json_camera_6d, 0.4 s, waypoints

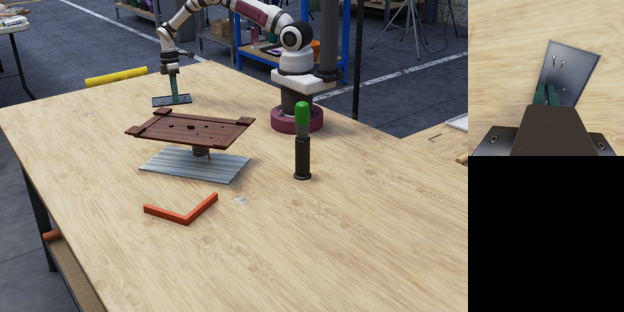R -218 -214 1897, 10 93 35, -34 -30 89, 6. Camera 667, -6 -89 -45
{"arm": {"position": [-0.218, -0.214, 1.897], "rotation": [-0.934, 0.208, -0.290, -0.344, -0.303, 0.889], "gripper": 0.006}}

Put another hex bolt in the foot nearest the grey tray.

{"arm": {"position": [-0.219, -0.232, 1.877], "rotation": [-0.932, 0.208, -0.296, -0.349, -0.306, 0.886], "gripper": 0.000}}
